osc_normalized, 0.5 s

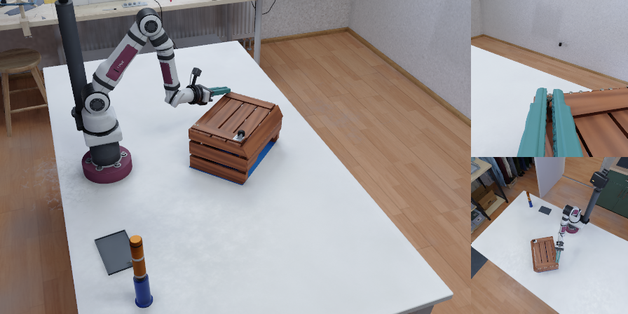R 472 85 187, 89 37 -25, 40 -92 5, 6. Camera -82 -1475 1144, 28 74 -61, 94 -35 2

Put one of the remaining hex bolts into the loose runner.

[0.000, 0.000, -0.028, 0.000, 0.000, 0.000, 1.00]
